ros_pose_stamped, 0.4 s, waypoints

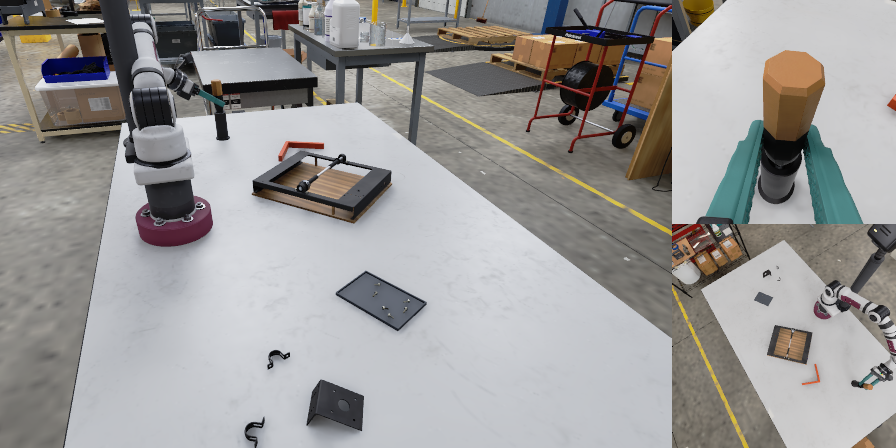R 181 578 130, 80 21 -57, 26 -97 1, 30. Camera 53 -998 575, 29 81 -52, 94 -33 1
pose: {position: {x: 0.1807, y: 0.5781, z: 0.1304}, orientation: {x: -0.878, y: -0.118, z: -0.461, w: 0.058}}
gripper: {position: 0.0303}

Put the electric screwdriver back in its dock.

pose: {position: {x: 0.1811, y: 0.5780, z: 0.1223}, orientation: {x: -0.878, y: -0.118, z: -0.461, w: 0.058}}
gripper: {position: 0.0004}
